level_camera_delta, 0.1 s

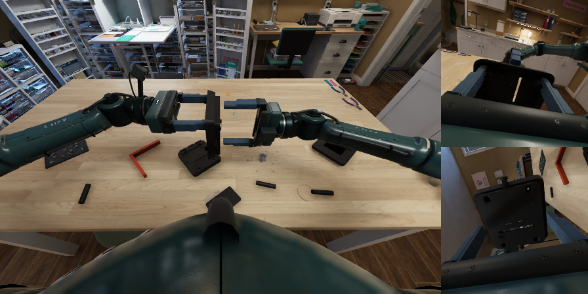R 20 263 312, -100 0 1, 0 100 0, 110. L -36 218 311, 100 0 0, 0 0 -100, 94. Base. Head 0 48. Camera 1270, 0 74 67, 100 0 0

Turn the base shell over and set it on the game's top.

R535499500500500500500 L493500500499500501490
